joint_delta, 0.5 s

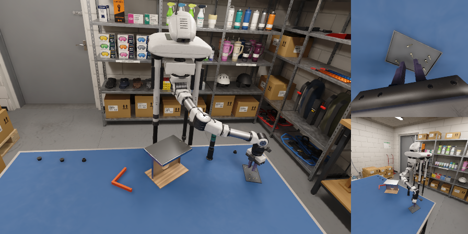R joints -11 79 -95 67 -98 81 -34, 680 442 806, -1 0 -100, 92 40 -1, 22. Torso joints 683. Base. Camera 1573 -202 1700, -86 12 -50, 10 99 7

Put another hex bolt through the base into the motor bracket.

R455492502447498487411500 T497 B500500500
